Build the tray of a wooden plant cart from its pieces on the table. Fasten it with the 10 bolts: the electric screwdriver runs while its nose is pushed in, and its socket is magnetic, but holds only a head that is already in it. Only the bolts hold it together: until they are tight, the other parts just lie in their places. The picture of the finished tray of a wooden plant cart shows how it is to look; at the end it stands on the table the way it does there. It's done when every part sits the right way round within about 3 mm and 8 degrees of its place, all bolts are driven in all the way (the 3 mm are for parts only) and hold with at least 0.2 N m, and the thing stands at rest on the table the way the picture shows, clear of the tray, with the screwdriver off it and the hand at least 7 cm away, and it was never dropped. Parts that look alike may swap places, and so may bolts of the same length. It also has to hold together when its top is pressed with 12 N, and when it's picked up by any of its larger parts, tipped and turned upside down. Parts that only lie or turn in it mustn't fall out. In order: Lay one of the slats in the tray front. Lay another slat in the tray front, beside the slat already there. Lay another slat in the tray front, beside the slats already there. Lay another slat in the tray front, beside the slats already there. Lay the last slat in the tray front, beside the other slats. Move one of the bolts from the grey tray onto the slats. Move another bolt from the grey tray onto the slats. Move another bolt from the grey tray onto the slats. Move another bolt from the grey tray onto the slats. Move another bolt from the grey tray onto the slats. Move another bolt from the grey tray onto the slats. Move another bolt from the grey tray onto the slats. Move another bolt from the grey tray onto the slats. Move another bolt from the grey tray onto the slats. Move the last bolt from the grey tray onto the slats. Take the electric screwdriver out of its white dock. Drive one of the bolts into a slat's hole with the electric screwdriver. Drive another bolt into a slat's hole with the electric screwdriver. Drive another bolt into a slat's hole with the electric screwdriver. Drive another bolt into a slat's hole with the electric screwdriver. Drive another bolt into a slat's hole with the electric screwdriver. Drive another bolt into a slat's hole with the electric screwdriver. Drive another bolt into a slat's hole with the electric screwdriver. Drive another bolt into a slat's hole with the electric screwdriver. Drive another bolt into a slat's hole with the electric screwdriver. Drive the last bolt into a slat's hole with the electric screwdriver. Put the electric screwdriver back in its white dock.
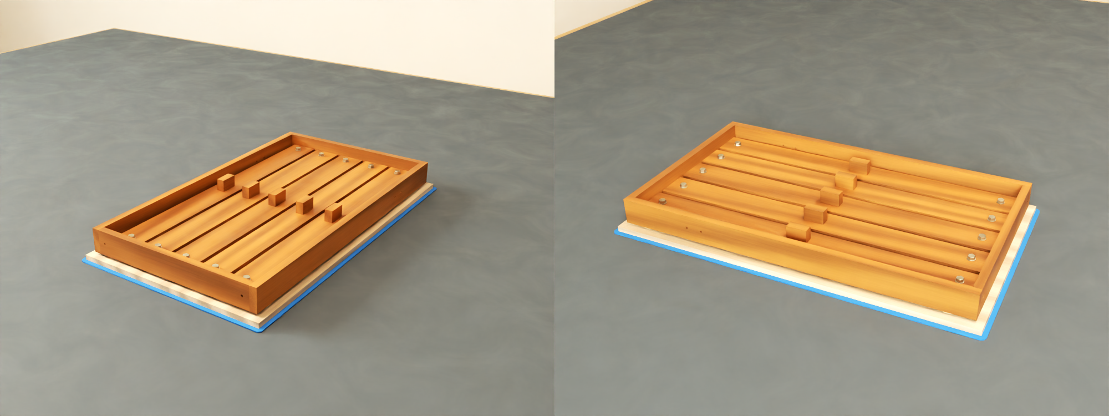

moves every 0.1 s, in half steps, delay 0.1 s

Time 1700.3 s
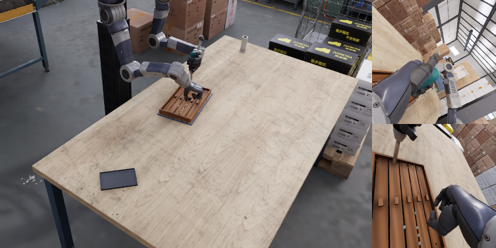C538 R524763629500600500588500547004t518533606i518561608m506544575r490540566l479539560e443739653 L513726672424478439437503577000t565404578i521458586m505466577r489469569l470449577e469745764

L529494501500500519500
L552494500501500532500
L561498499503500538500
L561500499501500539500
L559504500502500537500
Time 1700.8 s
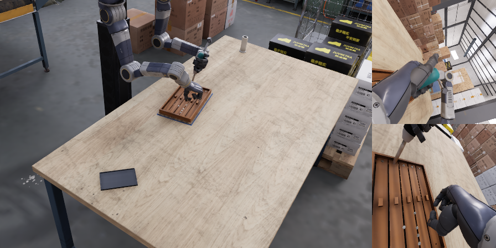C538 R524763629500600500588500547004t518533606i518561608m506544575r490540566l479539560e443739653 L524725671431461439438487577000t565404578i521458586m505466577r489469569l470449577e475745764

L552506500501498532500
L538504500502498525500e528498506
L522498501501500513500
L499486503502500499500
L481476500501500490500
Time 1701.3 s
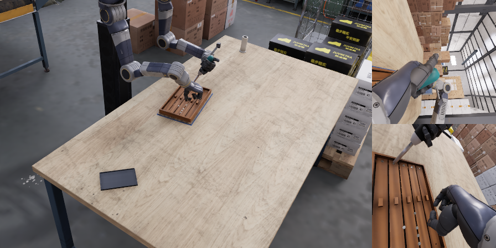C538 R524763629500600500588500547004t518533606i518561608m506544575r490540566l479539560e443739653 L536725671442447438442473577000t565403578i521458586m505466577r489469569l470449577e483745765

L477480501500500488500
L475488502500500486500
L472490504501500483500
L464488504499500479500
L462486503498500478500
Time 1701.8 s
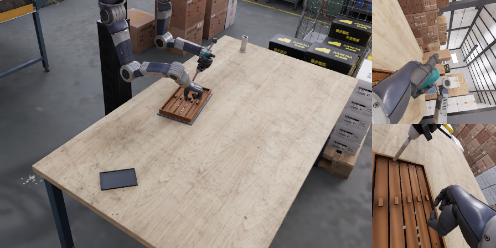C538 R524763629500600500588500547004t518533606i518561608m506544575r490540566l479539560e443739653 L529722671436455438439481577000t565403578i521458586m505466577r489469569l470449577e480745765

L462486503499500477500
L462486503499500477500
L461486501499500477500
L461486501501500478500
L464486504499502479500
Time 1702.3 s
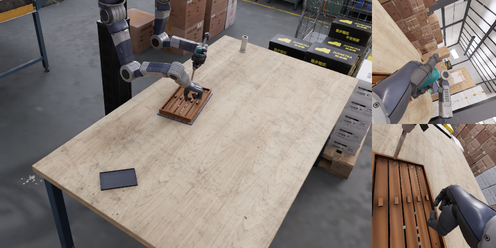C538 R524763629500600500588500547004t518533606i518561608m506544575r490540566l479539560e443739653 L518719671428469438436495577000t565403578i521458586m505466577r489469569l470449577e473745764

L472488504499502484500
L479494501500500488500
L489496502500500493500
hold
L498498501
